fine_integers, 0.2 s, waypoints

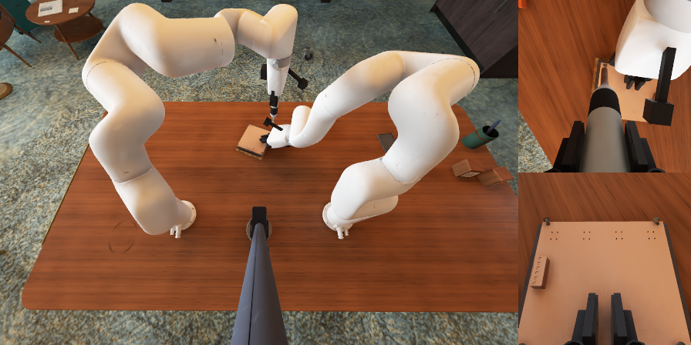R 413 -27 57, 31 71 -64, 92 -40 0, 10. L 467 -59 256, 0 0 -100, -96 26 0, 31. Camera -100 0 786, 42 0 -91, 0 -100 0
41280,-2718,5690,-20782,-13625,-9797,995,46671,-5878,25627,19051,-24960,-73,3114

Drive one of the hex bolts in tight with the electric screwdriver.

41100,-2780,5303,-20839,-13631,-9687,1000,46676,-5879,25725,19050,-24960,-69,0
